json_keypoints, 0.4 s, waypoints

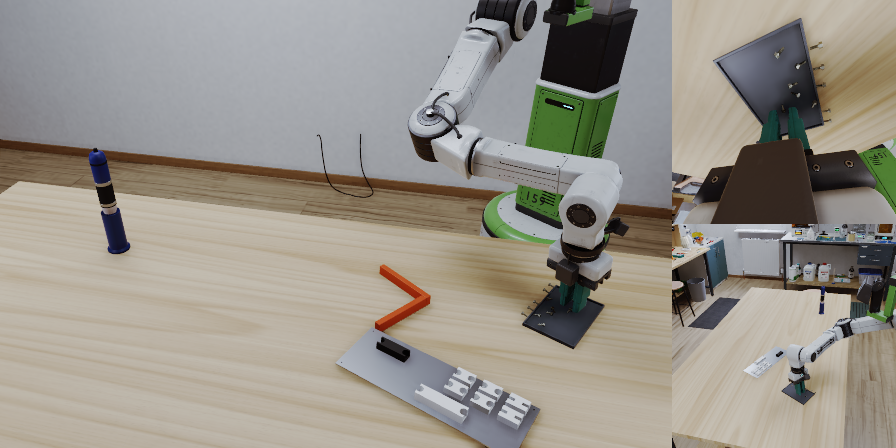R 635 432 28, -17 1 -98, -5 -100 0, 15. Base. Camera 1517 776 721, -56 -64 -53, -75 66 0
{"arm": {"points": [656.1, 430.5, 146.7, 636.1, 449.3, 28.5, 634.4, 414.2, 28.5]}, "base": [0.0, 0.0, 0.000]}

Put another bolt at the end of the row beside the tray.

{"arm": {"points": [651.5, 430.8, 135.4, 631.4, 449.6, 17.3, 629.7, 414.5, 17.3]}}
